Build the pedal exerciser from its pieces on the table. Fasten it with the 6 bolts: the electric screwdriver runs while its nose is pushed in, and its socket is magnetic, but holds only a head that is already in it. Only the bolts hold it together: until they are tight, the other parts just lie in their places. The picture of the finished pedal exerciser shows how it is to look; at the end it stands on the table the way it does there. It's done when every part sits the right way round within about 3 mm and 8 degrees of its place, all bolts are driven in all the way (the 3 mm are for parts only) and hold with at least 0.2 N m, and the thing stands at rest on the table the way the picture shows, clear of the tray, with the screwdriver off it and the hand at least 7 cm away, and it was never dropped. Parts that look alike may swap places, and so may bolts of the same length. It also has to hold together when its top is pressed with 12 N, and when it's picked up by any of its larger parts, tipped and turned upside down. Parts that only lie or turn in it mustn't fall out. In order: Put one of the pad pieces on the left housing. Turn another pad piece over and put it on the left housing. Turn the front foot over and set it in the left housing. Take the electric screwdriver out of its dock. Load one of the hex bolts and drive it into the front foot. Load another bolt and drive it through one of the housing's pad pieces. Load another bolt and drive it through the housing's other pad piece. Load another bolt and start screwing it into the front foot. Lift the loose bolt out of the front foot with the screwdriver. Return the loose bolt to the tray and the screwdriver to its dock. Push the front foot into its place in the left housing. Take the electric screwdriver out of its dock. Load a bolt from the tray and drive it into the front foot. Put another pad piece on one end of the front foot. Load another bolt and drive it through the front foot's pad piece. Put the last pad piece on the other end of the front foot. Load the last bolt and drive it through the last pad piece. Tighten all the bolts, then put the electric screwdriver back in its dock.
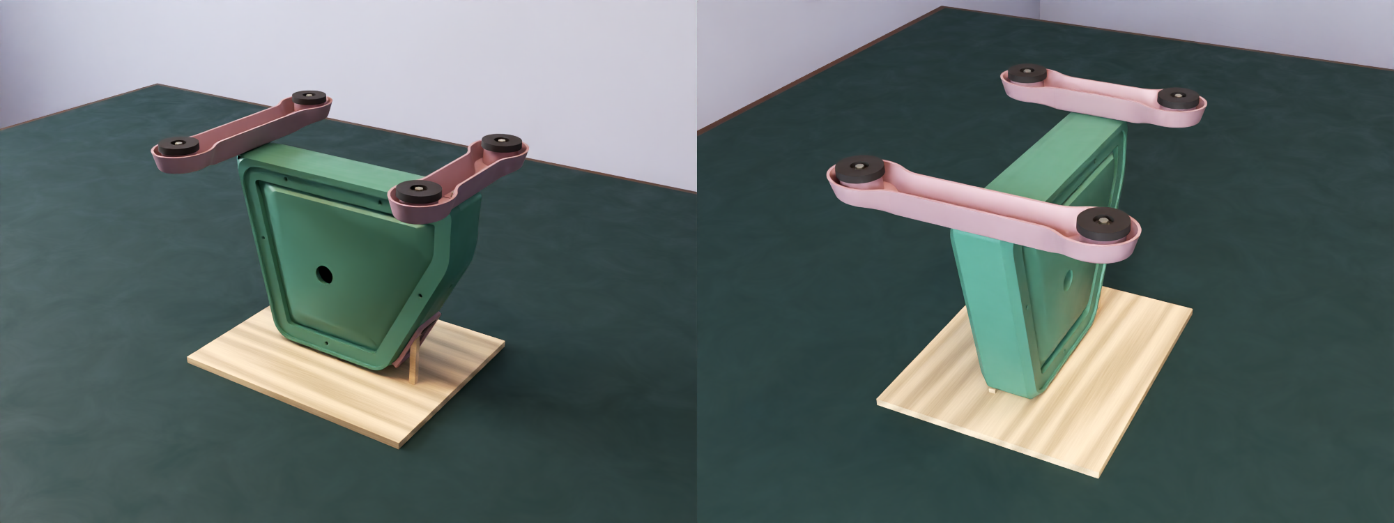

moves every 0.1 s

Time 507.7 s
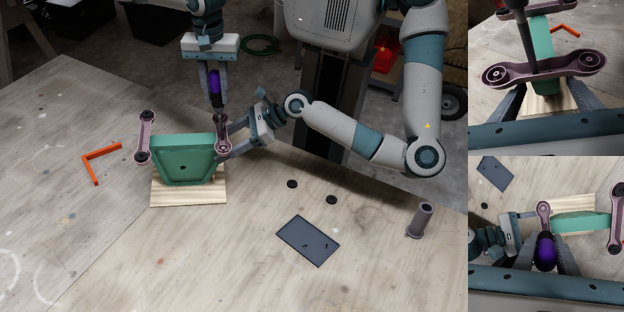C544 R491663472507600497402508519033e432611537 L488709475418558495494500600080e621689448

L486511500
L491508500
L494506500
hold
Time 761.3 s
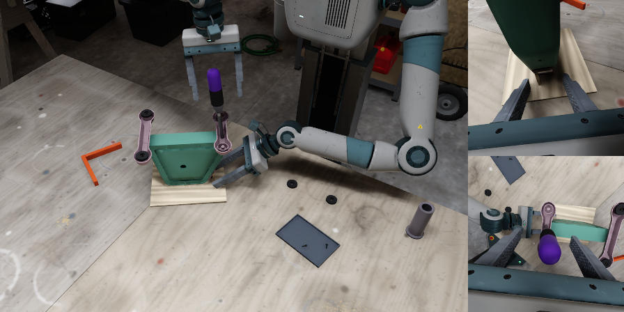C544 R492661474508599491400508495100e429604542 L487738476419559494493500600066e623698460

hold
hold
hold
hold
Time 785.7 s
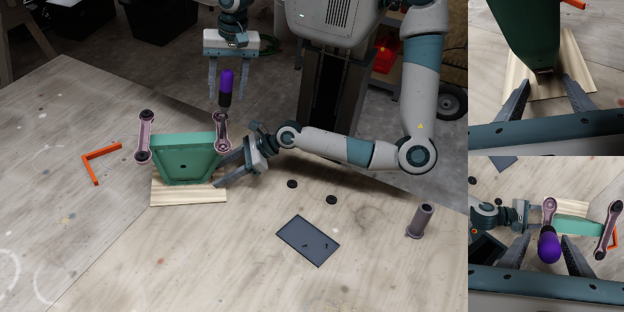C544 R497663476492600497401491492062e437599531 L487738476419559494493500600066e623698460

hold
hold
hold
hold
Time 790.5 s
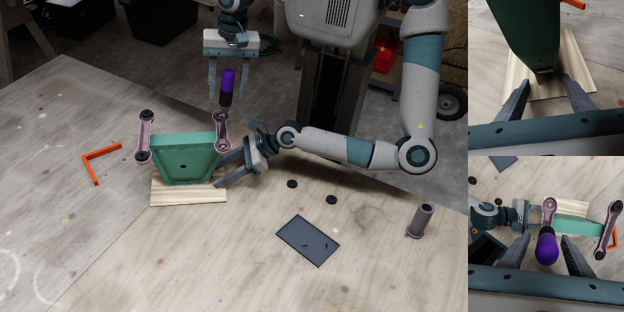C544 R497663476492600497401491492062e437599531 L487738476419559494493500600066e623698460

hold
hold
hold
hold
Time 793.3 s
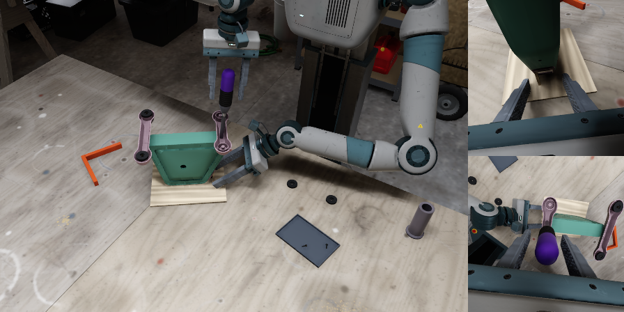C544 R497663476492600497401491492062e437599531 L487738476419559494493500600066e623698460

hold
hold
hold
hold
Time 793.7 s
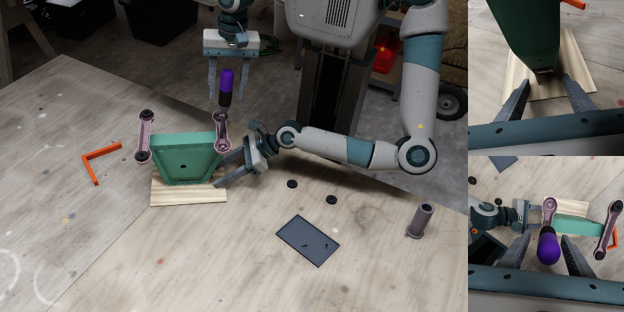C544 R497663476492600497401491492062e437599531 L487738476419559494493500600066e623698460

hold
hold
hold
hold
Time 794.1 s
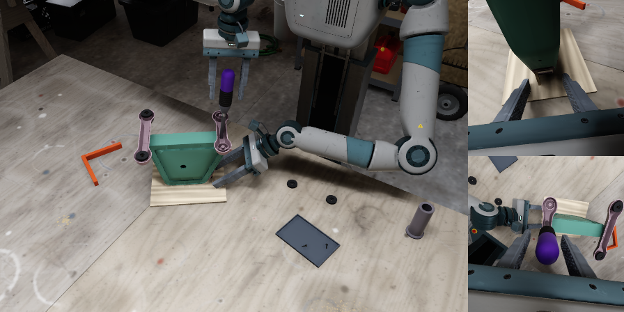C544 R497663476492600497401491492062e437599531 L487738476419559494493500600066e623698460

hold
hold
hold
hold
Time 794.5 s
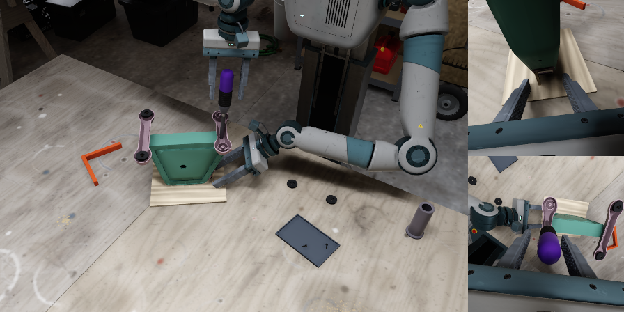C544 R497663476492600497401491492062e437599531 L487738476419559494493500600066e623698460

hold
hold
hold
hold
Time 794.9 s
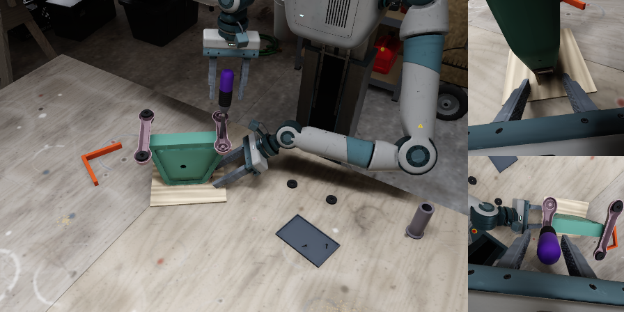C544 R497663476492600497401491492062e437599531 L487738476419559494493500600066e623698460

hold
hold
hold
hold
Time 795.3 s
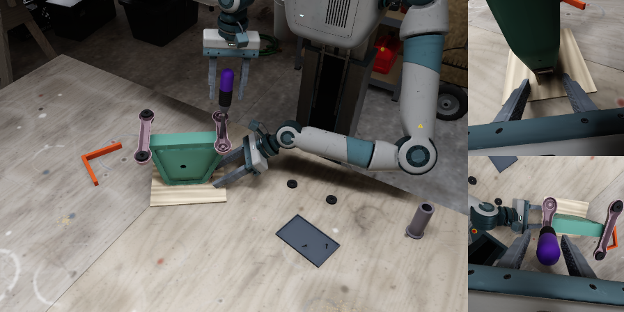C544 R497663476492600497401491492062e437599531 L487738476419559494493500600066e623698460

hold
hold
hold
hold
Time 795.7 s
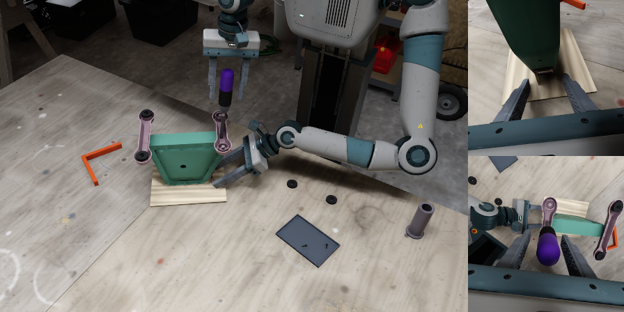C544 R497663476492600497401491492062e437599531 L487738476419559494493500600066e623698460

hold
hold
hold
hold
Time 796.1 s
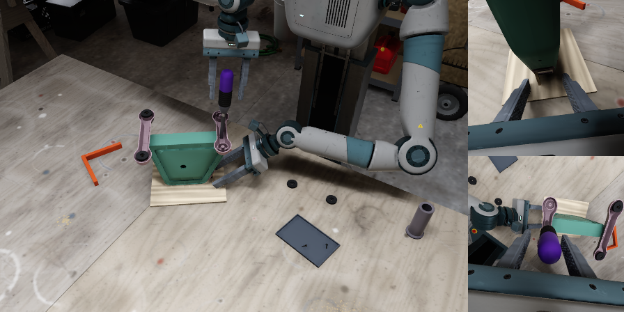C544 R497663476492600497401491492062e437599531 L487738476419559494493500600066e623698460

hold
hold
hold
hold
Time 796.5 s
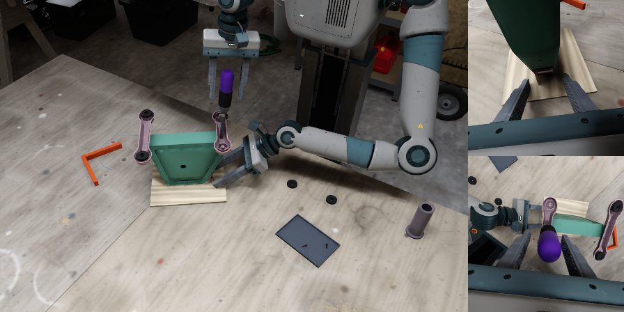C544 R497663476492600497401491492062e437599531 L487738476419559494493500600066e623698460

hold
hold
hold
hold
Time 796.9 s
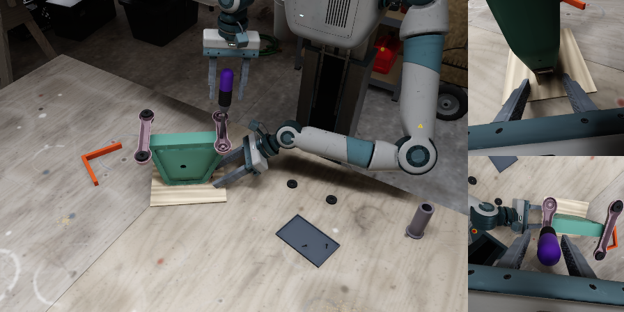C544 R497663476492600497401491492062e437599531 L487738476419559494493500600066e623698460

R499501499
R499501499501500499460
R499501499501500499460
R499501499501500499460
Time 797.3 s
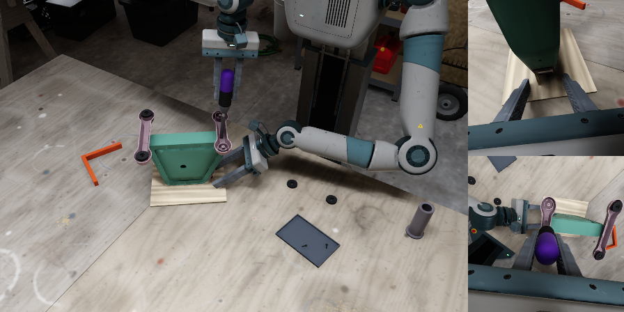C544 R496663476491600498401491492033e437599531 L487738476420559494493500600066e623698460

R502501500501500498490
R501501500500500498490
R501501500500500498490
hold
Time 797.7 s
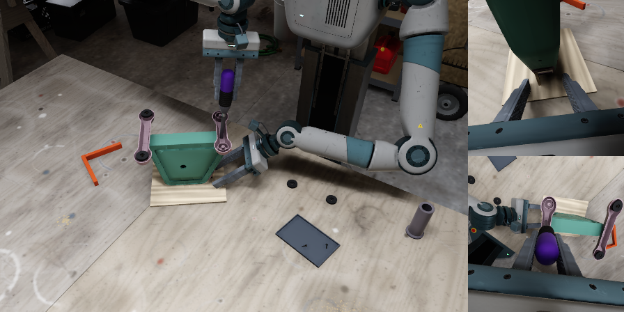C544 R496663476491600499401491492033e437599531 L487738476419559494493500600066e623698460

hold
R501501499
hold
hold
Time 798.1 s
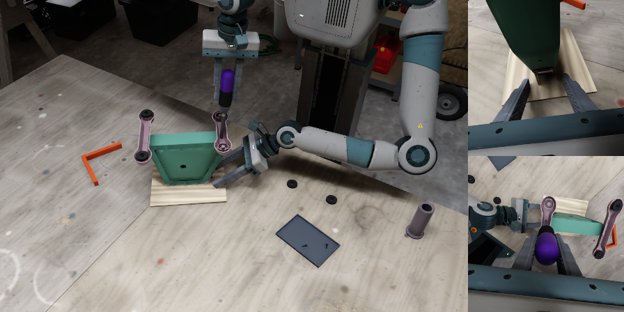C544 R496663476491600499401491492033e437599530 L487738476420559494493500600066e623698460

hold
hold
hold
hold
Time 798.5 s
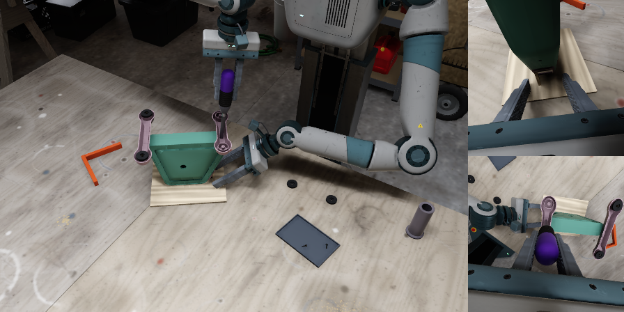C544 R496663476491600499401491492033e438599530 L487738476419559494493500600066e623698460

R501500499
hold
hold
hold
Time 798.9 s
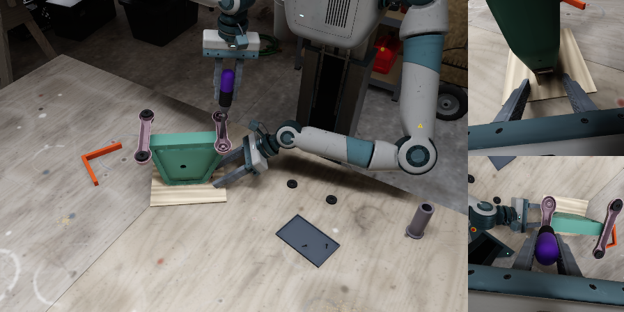C544 R496663476491600500401491492033e438599530 L487738476419559494493500600066e623698460

R500500499499500496500
R498500498499499495500
R495500498499500493500
R494500498499500492500
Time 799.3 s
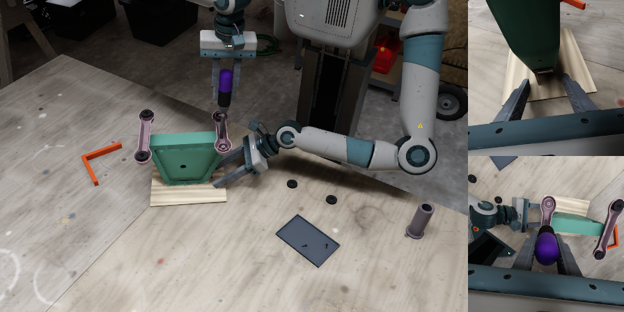C544 R495663476494600500401494492033e437599531 L487738476419559494493500600066e623698460

R493500498499500491500
R493500498499499491500
R494500497499500492500
R496500498498500493500
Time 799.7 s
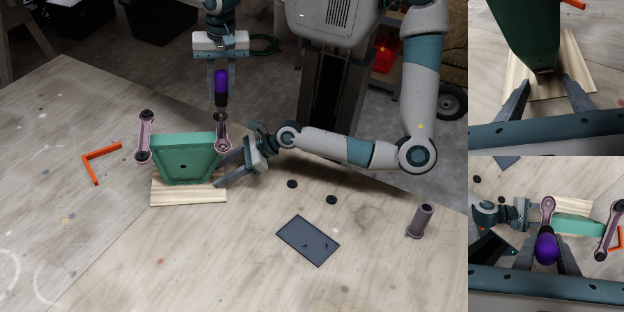C544 R493663475499600501400499492033e434601534 L487738476419559494493500600066e623698460

hold
hold
hold
hold
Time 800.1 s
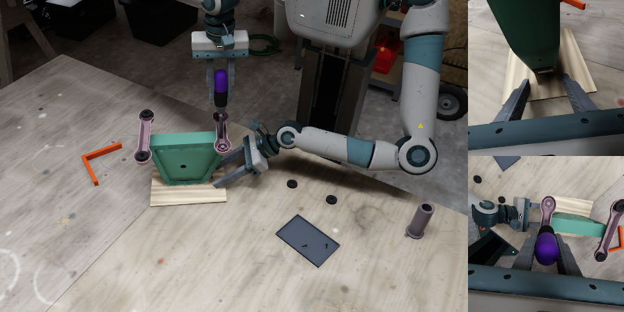C544 R493663475499600501400499492033e434602535 L487738476419559494493500600066e623698460

hold
hold
hold
hold
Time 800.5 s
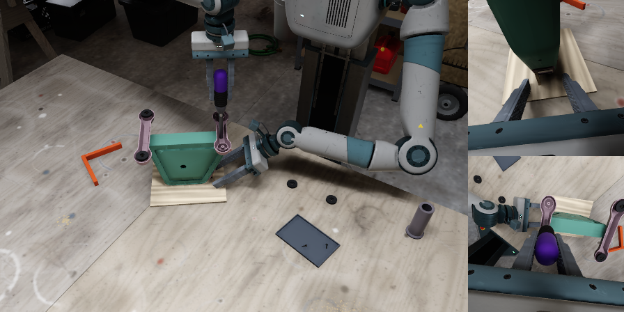C544 R493663475499600501400499492033e434602535 L487738476419559494493500600066e623698460

hold
hold
hold
hold
